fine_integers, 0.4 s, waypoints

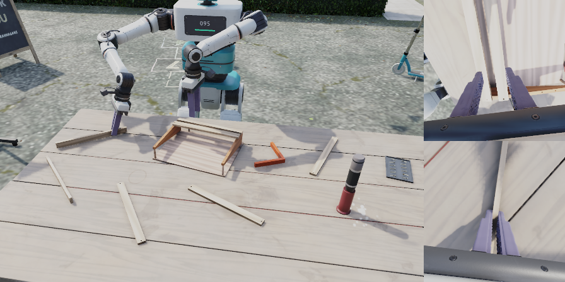R 555 -359 21, 19 -28 -94, -83 -56 0, 9. L 527 18 146, 0 0 -100, 98 -21 0, 44. Base. Camera 1807 294 875, -82 -13 -56, -16 99 0
55518,-35924,2057,26017,-13764,4528,859,52656,1781,14572,-24418,-19716,44,4358,0,0,0

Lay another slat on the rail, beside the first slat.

55600,-35759,14125,26048,-13761,4570,50,52643,1791,14690,-24421,-19699,48,4358,-2,4,1
